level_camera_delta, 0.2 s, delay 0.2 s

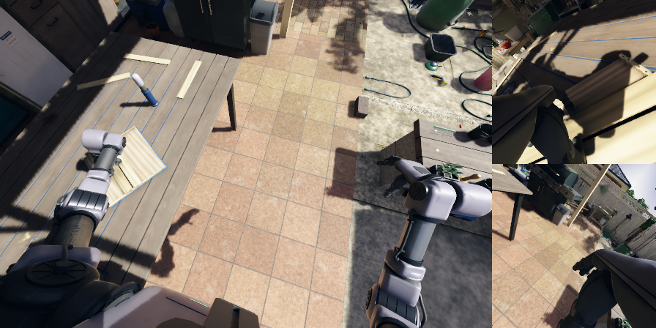R 492 598 179, -1 100 0, 17 0 99, 96, tips 15 -12 123, 26 105 124, 5 106 125, -16 106 122, -40 102 103. L -640 809 291, 10 99 13, 64 -16 75, 21, tips 16 -22 109, 23 -71 109, 5 -45 63, -12 -43 55, -28 -40 51. Base. Head 20 69. Camera 1585, 0 93 36, 100 0 0

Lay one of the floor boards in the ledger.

R500500500t500500500 L500500500500500500504t500503500i500497500m500500501r500501501l500500501
